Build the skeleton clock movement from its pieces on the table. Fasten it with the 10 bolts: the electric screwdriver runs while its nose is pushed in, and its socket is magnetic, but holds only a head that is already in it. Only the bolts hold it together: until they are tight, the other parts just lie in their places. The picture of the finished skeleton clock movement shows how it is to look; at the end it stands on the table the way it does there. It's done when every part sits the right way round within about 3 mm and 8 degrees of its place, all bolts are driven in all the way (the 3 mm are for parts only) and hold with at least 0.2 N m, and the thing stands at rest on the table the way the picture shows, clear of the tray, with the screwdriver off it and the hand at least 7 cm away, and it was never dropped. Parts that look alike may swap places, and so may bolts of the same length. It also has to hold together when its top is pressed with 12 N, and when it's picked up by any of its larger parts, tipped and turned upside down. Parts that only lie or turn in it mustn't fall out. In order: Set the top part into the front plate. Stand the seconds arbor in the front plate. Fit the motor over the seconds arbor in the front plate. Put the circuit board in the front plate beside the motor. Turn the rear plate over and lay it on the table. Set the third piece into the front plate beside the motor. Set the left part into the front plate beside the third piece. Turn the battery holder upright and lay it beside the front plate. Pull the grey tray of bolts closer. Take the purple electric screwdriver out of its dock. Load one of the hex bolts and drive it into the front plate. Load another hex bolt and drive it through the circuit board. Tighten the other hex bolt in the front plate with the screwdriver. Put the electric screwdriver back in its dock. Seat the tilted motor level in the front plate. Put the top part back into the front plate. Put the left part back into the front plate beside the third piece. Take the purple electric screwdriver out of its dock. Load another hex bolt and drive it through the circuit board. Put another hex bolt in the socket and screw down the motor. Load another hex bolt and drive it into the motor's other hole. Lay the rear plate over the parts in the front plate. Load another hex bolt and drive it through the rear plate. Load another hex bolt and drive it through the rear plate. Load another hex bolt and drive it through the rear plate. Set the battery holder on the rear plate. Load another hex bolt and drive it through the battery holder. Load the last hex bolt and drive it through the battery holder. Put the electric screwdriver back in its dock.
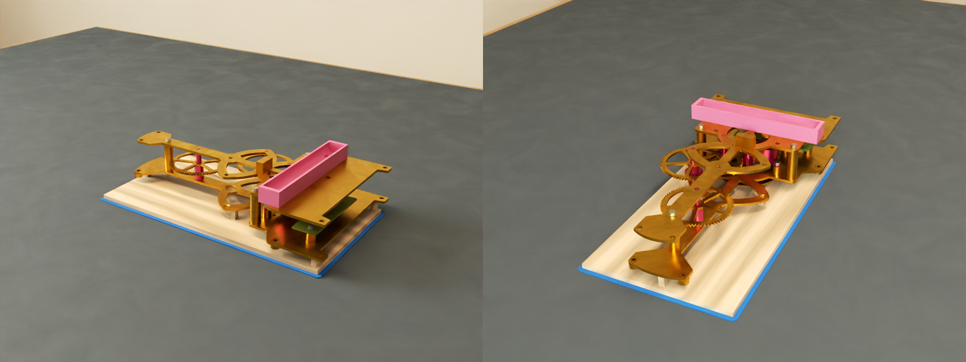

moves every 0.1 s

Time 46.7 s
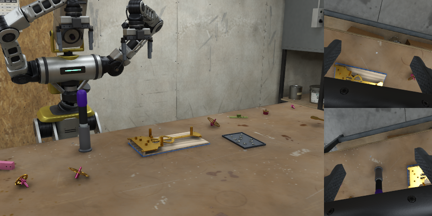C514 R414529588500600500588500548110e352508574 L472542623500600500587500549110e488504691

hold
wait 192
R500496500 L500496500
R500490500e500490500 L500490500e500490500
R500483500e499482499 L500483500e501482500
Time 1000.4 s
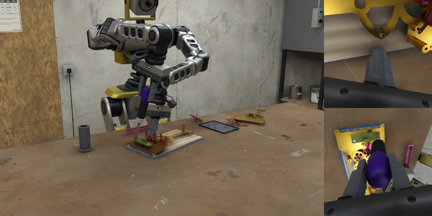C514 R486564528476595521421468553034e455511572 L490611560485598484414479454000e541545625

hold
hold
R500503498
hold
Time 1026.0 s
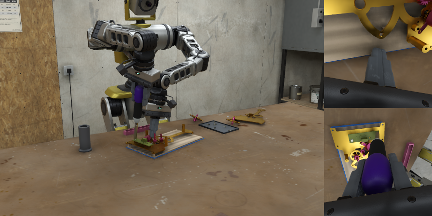C514 R481568526488595529418474551034e446513569 L490611559485598484414479454000e541545625

hold
hold
hold
hold
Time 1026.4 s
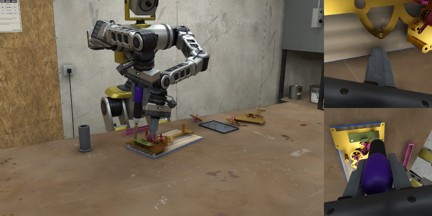C514 R481568526488595529418474551034e446513569 L490611559485598484414479454000e541545625

hold
hold
hold
hold
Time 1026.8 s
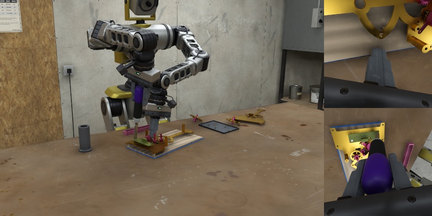C514 R481568526488595529418474551034e446513569 L490611559485598484414479454000e541545625

hold
hold
hold
hold
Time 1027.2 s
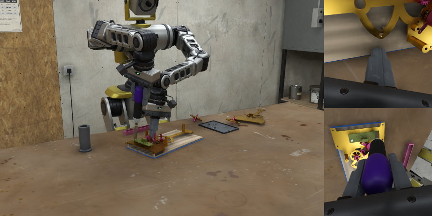C514 R481568526488595529418474551034e446513569 L490611559485598484414479454000e541545625

hold
hold
hold
hold
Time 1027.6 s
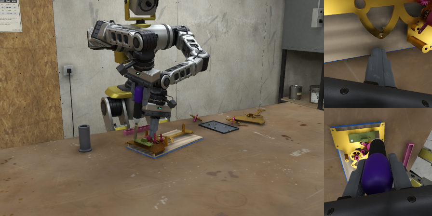C514 R481568526488595529418474551034e446513569 L490611559485598484414479454000e541545625

hold
hold
hold
hold
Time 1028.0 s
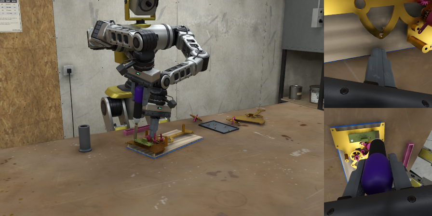C514 R481568526488595529418474551034e447513569 L490611559485598484414479454000e541545625

hold
hold
hold
hold
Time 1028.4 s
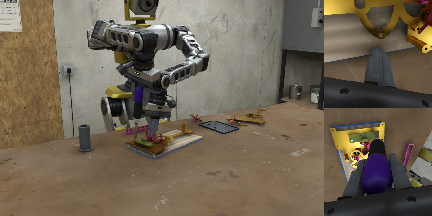C514 R481568526488595529418474551034e447513569 L490611559485598484414479454000e541545625

hold
hold
hold
hold
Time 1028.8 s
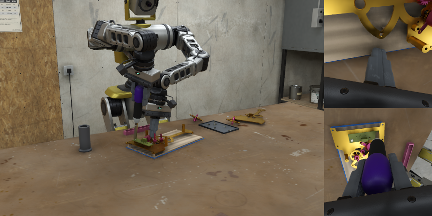C514 R481568526488595529418474551034e446513569 L490611559485598484414479454000e541545625

hold
R500502498
R500501498
hold
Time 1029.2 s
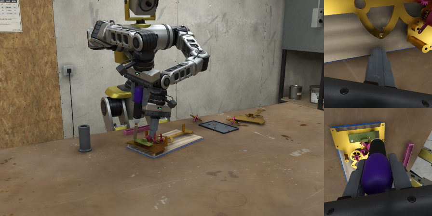C514 R481568526488595529418474551034e446513569 L490611559485598484414479454000e541545625

hold
hold
hold
hold
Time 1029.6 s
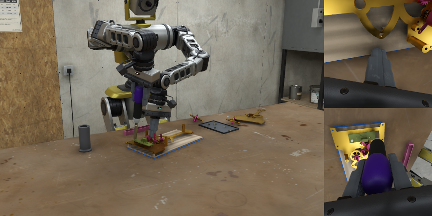C514 R481568526488595529418474551034e446513569 L490611559485598484414479454000e541545625

hold
hold
hold
hold
